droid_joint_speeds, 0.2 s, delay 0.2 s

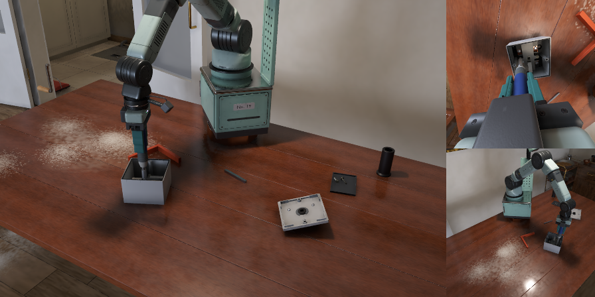R joints -48 44 -3 93 2 44 62, 368 352 186, 0 -1 -100, -30 -95 1, 29. Camera 419 1519 820, -21 -85 -49, -97 24 1

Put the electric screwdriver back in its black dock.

[0.00, -0.02, 0.00, 0.00, 0.00, 0.01, 0.00, 1.00]
